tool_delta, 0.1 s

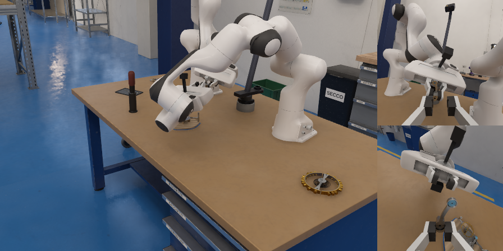R 98 481 1566, -53 48 -70, -84 -19 50, 12. L 56 462 1499, 54 -40 74, 76 -14 -63, 20. Camera 713, 1 40 92, 100 -2 0

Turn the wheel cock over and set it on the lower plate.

R473520513503472527496 L492524466502482504500
